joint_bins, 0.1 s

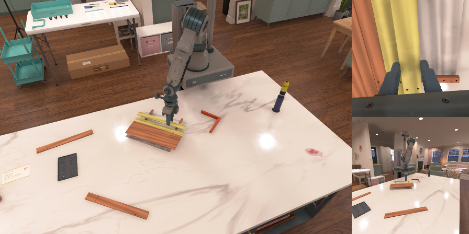R joints 27 46 -22 131 -83 -15 -3, 330 -284 67, 9 -9 -99, -70 70 -13, 31. Torso joints 590. Base. Camera 1232 -590 1047, -66 25 -70, 37 93 -1

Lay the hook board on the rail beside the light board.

128 129 128 128 130 128 127 62 128 128 128 128
